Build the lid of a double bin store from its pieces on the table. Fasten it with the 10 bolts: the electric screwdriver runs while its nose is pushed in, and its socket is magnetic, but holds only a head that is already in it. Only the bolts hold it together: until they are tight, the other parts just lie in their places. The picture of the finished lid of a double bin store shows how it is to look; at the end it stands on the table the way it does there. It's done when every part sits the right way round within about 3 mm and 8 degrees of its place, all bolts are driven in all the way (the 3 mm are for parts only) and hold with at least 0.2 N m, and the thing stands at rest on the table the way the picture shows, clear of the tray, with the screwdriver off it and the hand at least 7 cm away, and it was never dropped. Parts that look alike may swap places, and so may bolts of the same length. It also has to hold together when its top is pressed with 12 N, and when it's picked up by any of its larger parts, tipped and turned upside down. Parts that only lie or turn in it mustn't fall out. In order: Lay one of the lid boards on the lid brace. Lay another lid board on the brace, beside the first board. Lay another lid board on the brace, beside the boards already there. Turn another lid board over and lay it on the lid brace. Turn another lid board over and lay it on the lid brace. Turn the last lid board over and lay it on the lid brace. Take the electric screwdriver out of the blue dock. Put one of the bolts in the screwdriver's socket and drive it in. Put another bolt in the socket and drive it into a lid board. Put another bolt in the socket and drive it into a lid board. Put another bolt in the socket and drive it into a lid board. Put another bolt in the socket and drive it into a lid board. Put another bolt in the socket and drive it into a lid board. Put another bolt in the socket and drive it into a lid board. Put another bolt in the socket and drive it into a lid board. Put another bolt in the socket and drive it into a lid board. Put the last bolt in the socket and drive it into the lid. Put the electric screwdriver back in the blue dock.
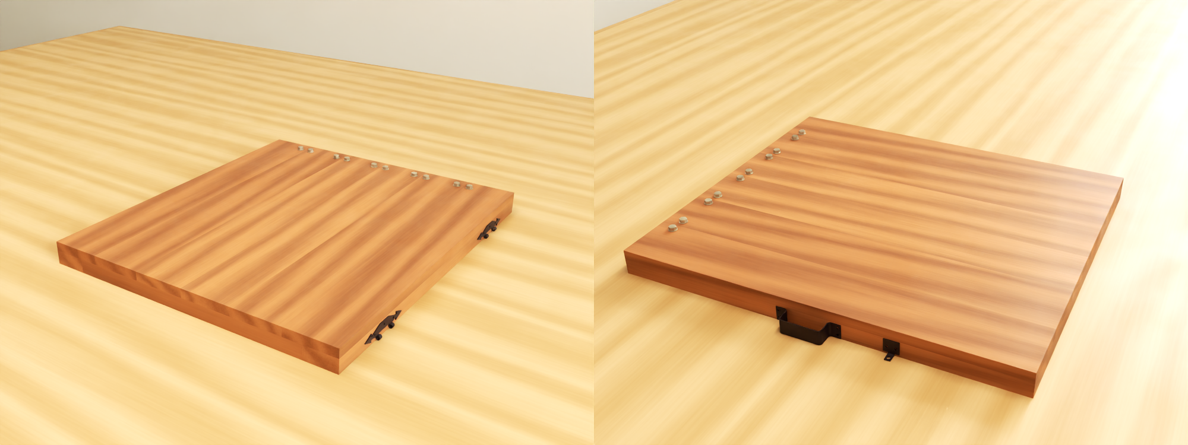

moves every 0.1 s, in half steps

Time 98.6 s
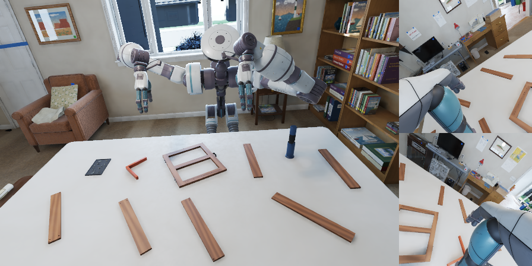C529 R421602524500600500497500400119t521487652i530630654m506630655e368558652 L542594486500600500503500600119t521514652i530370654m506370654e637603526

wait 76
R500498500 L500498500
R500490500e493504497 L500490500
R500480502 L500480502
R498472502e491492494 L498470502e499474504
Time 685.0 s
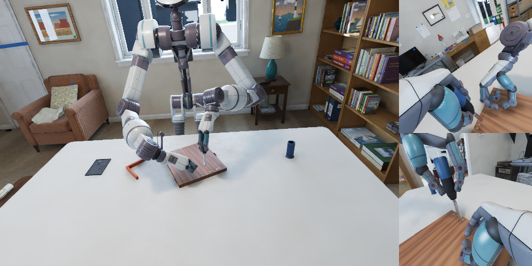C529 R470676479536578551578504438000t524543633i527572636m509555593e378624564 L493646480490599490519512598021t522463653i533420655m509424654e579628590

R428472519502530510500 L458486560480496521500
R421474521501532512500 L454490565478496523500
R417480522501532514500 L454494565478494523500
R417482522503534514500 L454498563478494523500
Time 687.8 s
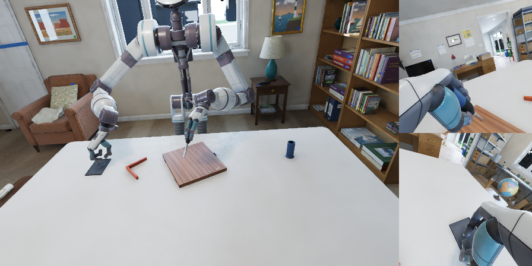C529 R344675508507600499416505445000t524543633i527572636m509555593e315607628 L474644501466587464506540591021t521463653i533420655m509424654e569643626

R441534510503526514500
R455534511502520510500
R471526510501514506500
R483520506501506504500
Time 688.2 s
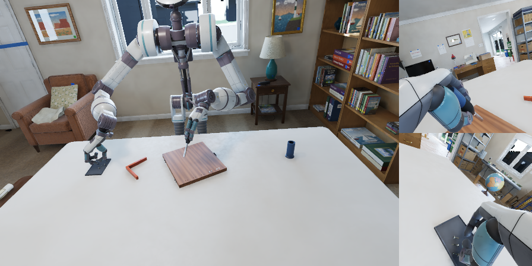C529 R335681510501600500410501457000t524543633i527572636m509555593e317609629 L474644501466587464506540592021t521463653i533420655m509424654e569643626

R493512504501502504500
hold
R500502500
hold
hold
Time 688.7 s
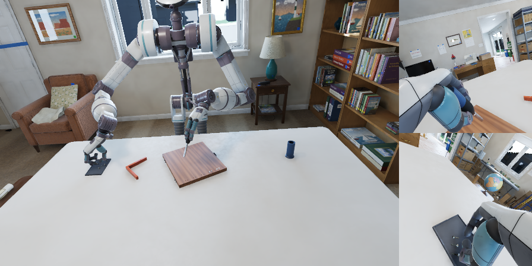C529 R334682510500600500410500457000t524543633i527572636m509555593e318610629 L474644501466587464506540592021t521463653i533420655m509424654e569643626

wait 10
Li498522492
hold
hold
hold
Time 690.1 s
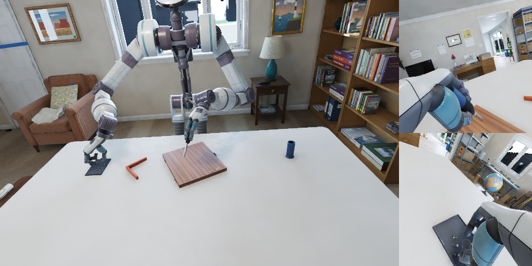C529 R334682510500600500410500457000t524543633i527572636m509555593e318610629 L474644501466587464506540592021t521463653i535421655m509424654e569643626

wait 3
Lt505470489
Lm499510496
hold
Lt506470489
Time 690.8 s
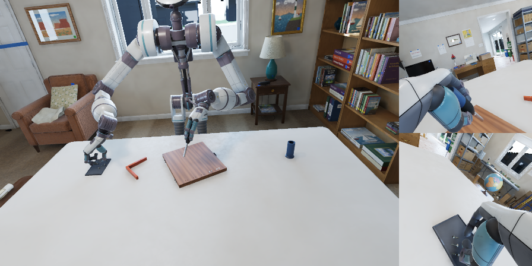C529 R334682510500600500410500457000t524543633i527572636m509555593e318610629 L474644501466587464506540592021t521463653i535421655m509424654e569643626

hold
hold
Li495522491
hold
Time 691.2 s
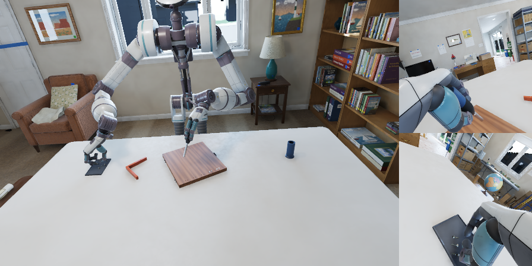C529 R334682510500600500410500457000t524543633i527572636m509555593e318610629 L474644501466587464506540592021t521464653i533421654m509424654e569643626

hold
Li497521492
hold
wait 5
R501500496
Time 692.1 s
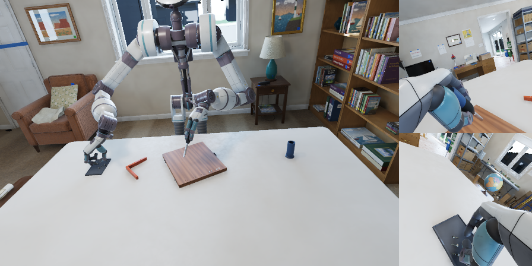C529 R334682510500600500410500457000t524543633i527572636m509555593e318610629 L474644501466587464506540592021t522464653i533421654m508425654e569643626

R504502491 Lt504469489
R506504491
R506504491
R504504491
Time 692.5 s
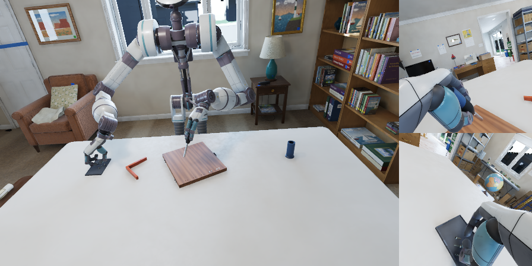C529 R335683508500600500410500457000t524543633i527572636m509555593e319612627 L474644501466587464506540592021t522464653i533421654m508425654e569643626

R504504491
R504504491500500498500
R504504491
R504504491
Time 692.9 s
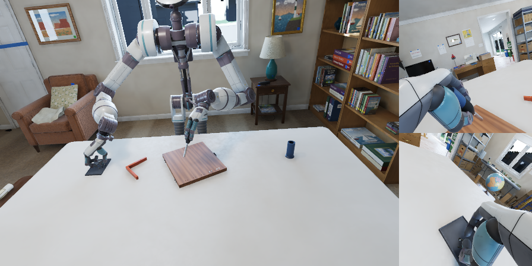C529 R336684506501600500410501457000t524543633i527572636m509555593e321613625 L474644501466587464506540592021t522464653i533421654m508425654e569643626

R506504491
R506504491
R505506495
R502508498e501500494
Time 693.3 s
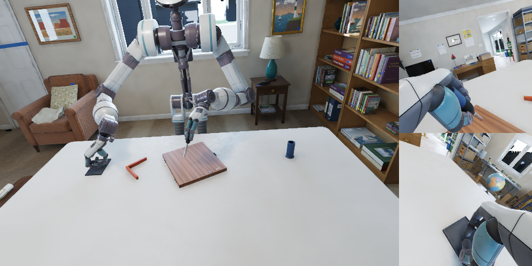C529 R338685504501600500410501457000t524543633i527572636m509555593e322614624 L474644501466587464506540592021t522464653i533421654m508425654e569643626

R500510500
R498510500 Lm500508497
R498508500
R500506500 Lt504469489
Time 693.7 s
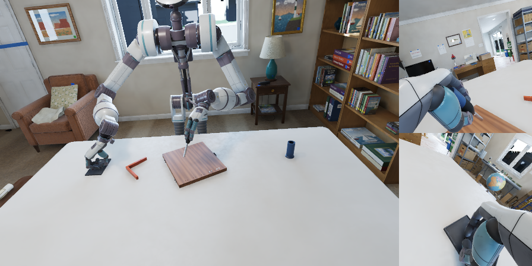C529 R337687504501600500410501457000t524543633i527572636m509555593e322615624 L474644501466587464506540592021t522464653i533421654m508424654e569643626

R498504498
R495502495
R500500500
R505500503
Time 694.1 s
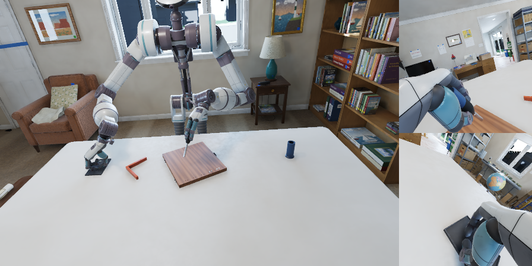C529 R337688504501600500410501457000t524543633i527572636m509555593e323615623 L474644501466587464506540592021t521464653i533421654m508424654e569643626

hold
hold
hold
hold
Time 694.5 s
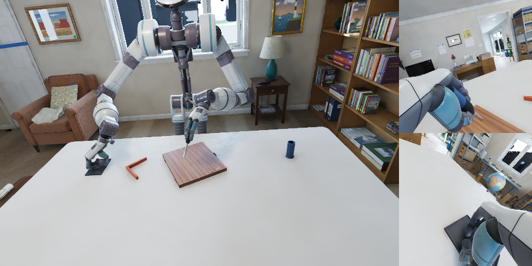C529 R338688504501600500410500457000t524543633i527572636m509555593e323615624 L474644501466587464506540592021t521464653i533421654m508424654e569643626

hold
R495500497
R491498496
R487498497 Lt504469489
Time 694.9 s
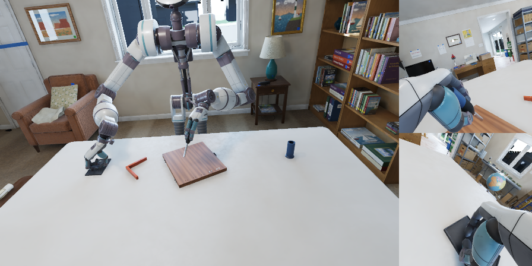C529 R337688503501600500410501457000t524543633i527572636m509555593e323615623 L474644501466587464506540592021t521464653i533421654m508424654e569643626

R485500499
hold
R496500501
R500492500
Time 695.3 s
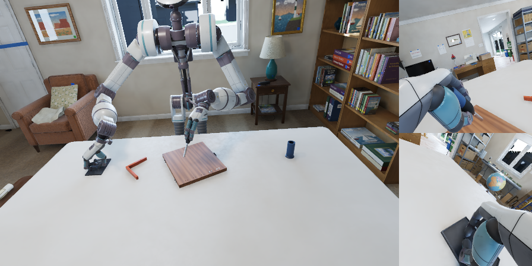C529 R335688503501600500410501457000t524543633i527572636m509555593e322614623 L474644501466587464506540592021t521464653i533421654m508424654e569643626

R500484502
R492476518
R480474541
R481480537
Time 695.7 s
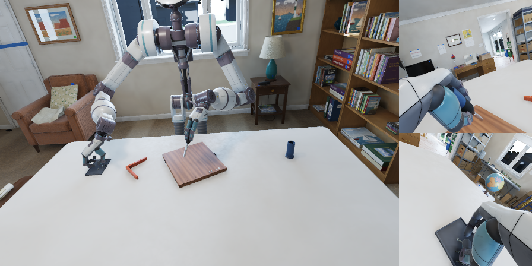C529 R333683507500600500410500457000t524543633i527572636m509555593e319611627 L474644501466587464506540592021t521464653i533421654m508424654e569643626

R492492518
hold
hold
hold
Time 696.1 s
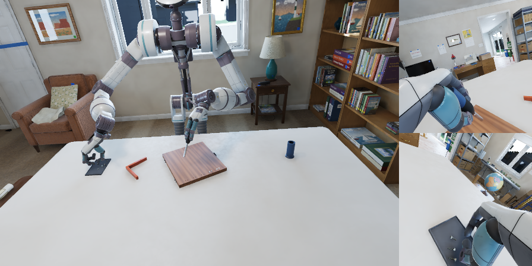C529 R332682509501600500410500457000t524543633i527572636m509555593e317609629 L474644501466587464506540592021t521464653i533421654m508424654e569643626

hold
hold
hold
hold
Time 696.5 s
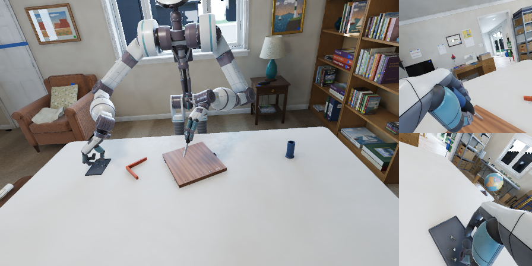C529 R332682510501600500410501457000t524543633i527572636m509555593e317609629 L474644501466587464506540592021t521464653i533421654m508424654e569643626

hold
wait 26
Lt504469489
R502500498500496500500
R503502493500490500500
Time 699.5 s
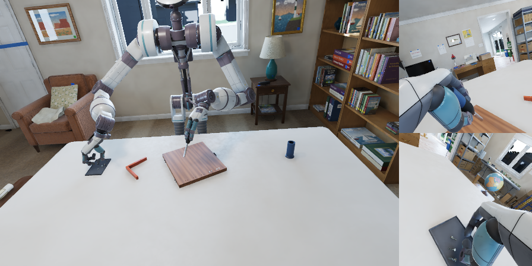C529 R332682509501600500410501456000t524543633i527572636m509555593e317609629 L474644501466587464506540592021t521464653i533421654m508424654e569643626

R504504491500484500500
R506504491500482500500
R506504491500482500500
R506504491500482500500e487484499
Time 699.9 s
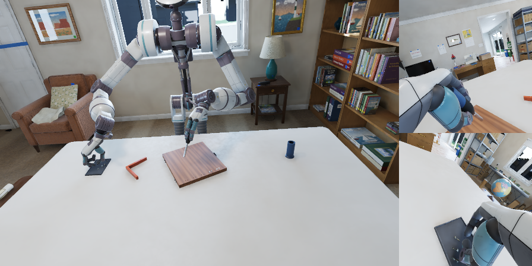C529 R333683507500600500416500445000t524543633i527572636m509555593e316607629 L474644501466587464506540592021t521464653i533421654m508424654e569643626

R506504491500482500500
R504502491500482500500
R504502491498482498500
R504502491498482498500
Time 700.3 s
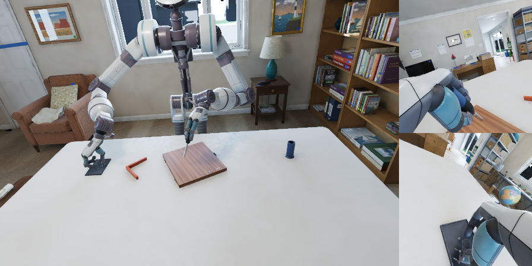C529 R334684505500600500424500434000t524543633i527572636m509555593e313604629 L474644501466587464506540592021t521464653i533421654m508424654e569643626

R504504491500482500500
R504504491500482500500
R506504491500482500500
R504504491500484500500
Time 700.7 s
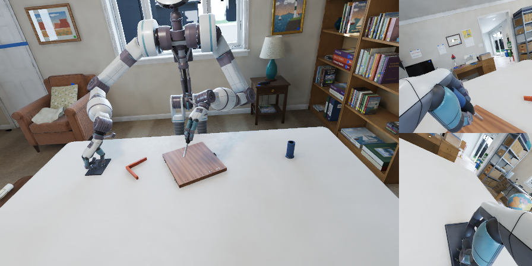C529 R335685503500600501434500425000t524543633i527572636m509555593e312602628 L474644501466587464506540592021t521464653i533421654m508424654e569643626

R503506493500490498500
R502508498
R502510502
R500510502
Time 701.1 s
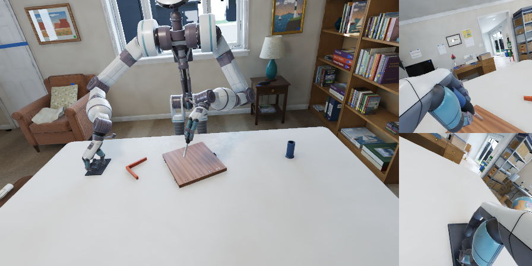C529 R336686502500600501438501422000t524543633i527572636m509555593e312602628 L474644501466587464506540592021t521464653i533421654m508424654e569643626

R500508500
R500506500
R503502503
R507500505 Li498521492
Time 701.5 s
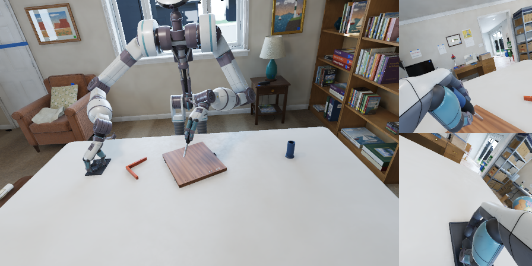C529 R336688503500600501438501422000t524543633i527572636m509555593e313603628 L474644501466587464506540592021t521464653i533421654m508424654e569643626

R509498506
R508500509
R506500509 Lm500509496
R506500509
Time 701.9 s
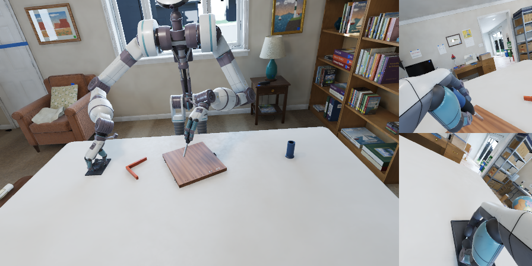C529 R338688504500600500438501422000t524543633i527572636m509555593e313603629 L474644501466587464506540592021t520463653i535421654m509424654e569643626

R506500511
R504500511
R504500511 Lt506470489
R504500507
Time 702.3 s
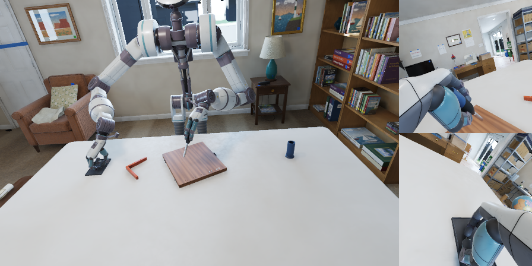C529 R339688506500600500438501422000t524543633i527572636m509555593e312603631 L474644501466587464506540592021t520464653i535421654m509424654e569643626

R503500503
hold
R500494500 Li496521492
R500490500
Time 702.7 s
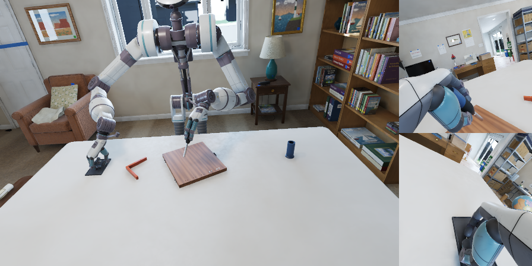C529 R339687507500600500438501422000t524543633i527572636m509555593e312602631 L474644501466587464506540592021t520464653i535421654m509424654e569643626

R500488500
R498490502 Lt507469490
R495492505
R491494506e490484502 Lt506469489
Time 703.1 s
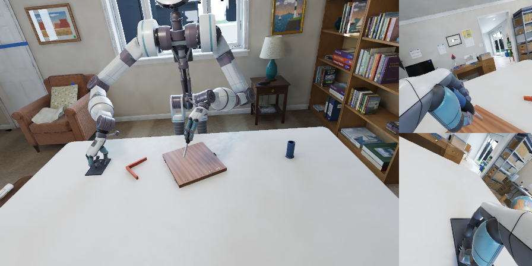C529 R339685507500600500438501422000t524543633i527572636m509555593e311601632 L474644501466587464506540592021t521464653i534421654m509424654e569643626

R491494506 Lt506469489m500509497
R491494506
R493498508
R493494506
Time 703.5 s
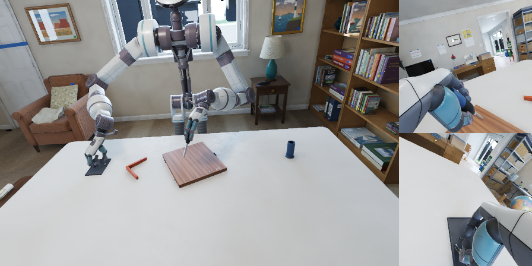C529 R337684509500600500438501422000t524543633i527572636m509555593e309598632 L474644501466587464506540592021t522464653i534421654m509424654e569643626

R491494506
R491494506
R491496508
R491496508
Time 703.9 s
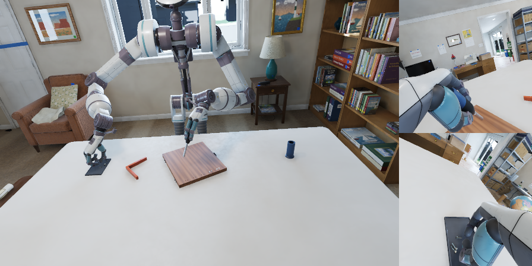C529 R335683510500600500438501422000t524543633i527572636m509555593e308596634 L474644501466587464506540592021t522464653i534421654m509424654e569643626

R491496506
R493496504
hold
hold
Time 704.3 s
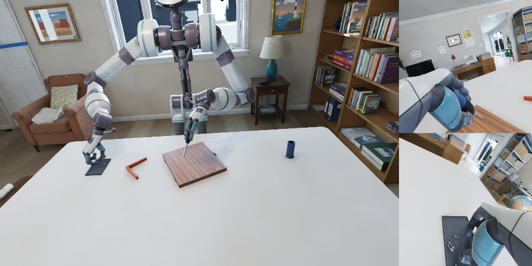C529 R334682511500600501438501422000t524543633i527572636m509555593e307594634 L474644501466587464506540592021t522464653i534421654m509424654e569643626

hold
Lt506469489
hold
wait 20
Lt506468488
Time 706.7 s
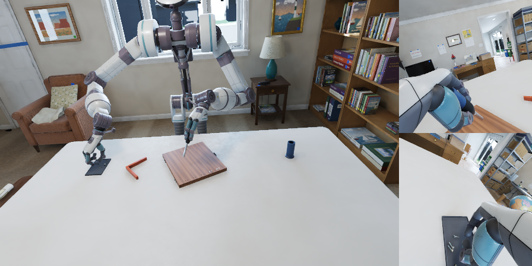C529 R334682511500600501438501422000t524543633i527572636m509555593e307594634 L474644501466587464506540592021t522464653i534421654m509424654e569643626

hold
hold
hold
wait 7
R502500500498492500500t500501500
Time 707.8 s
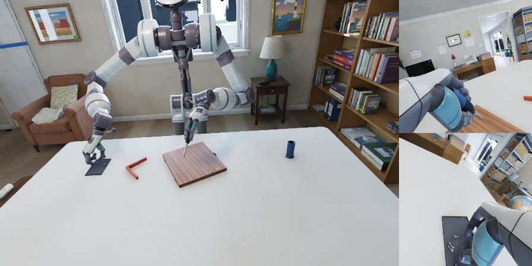C529 R334682511500600500438500421000t524543633i527572636m509555593e307594634 L474644501466587464506540592021t522464653i534421654m509424654e569643626

R503504497494482501500
R505506495492478500500
R505506493492476500500
R505504493490474500500
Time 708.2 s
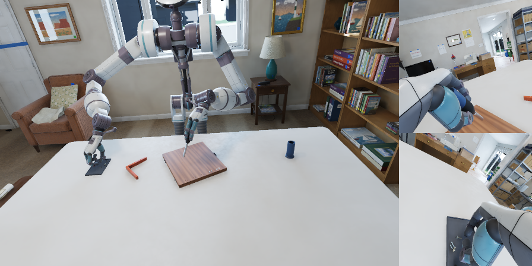C529 R335683509500600495452495412000t524544633i527572636m509555593e305591636 L474644501466587464506540592021t522464653i534421654m509424654e569643626

R503504493490474500500
R503506495489474498500
R505506495491474498500
R505506493492476500500
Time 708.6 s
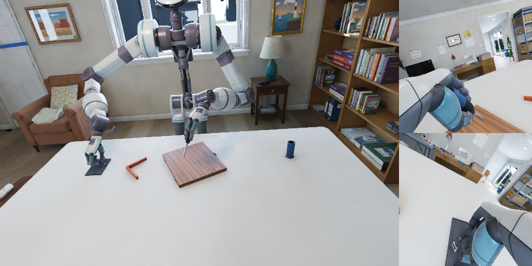C529 R336684507502599488471489405000t524544633i527572636m509555593e303587637 L474644501466587464506540592021t522464653i534421654m509424654e569643626

R504506491492476500500
R503508495494482499500
R500510498
R498512502
